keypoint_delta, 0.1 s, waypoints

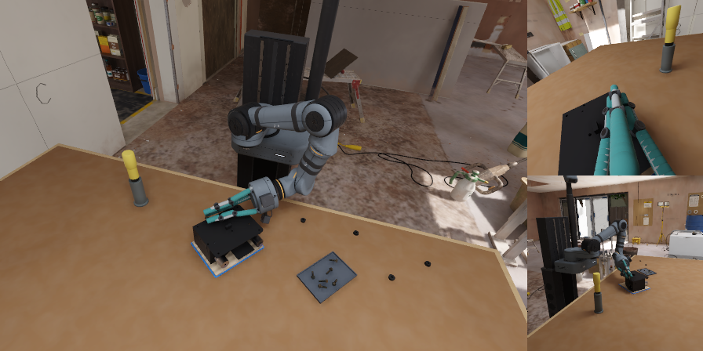R -110 603 550, -91 18 -37, -41 -46 79, 15. Base. Camera 704, 5 63 78, 100 -8 0

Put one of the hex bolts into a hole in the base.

R500499500498498504502502496 B500500500
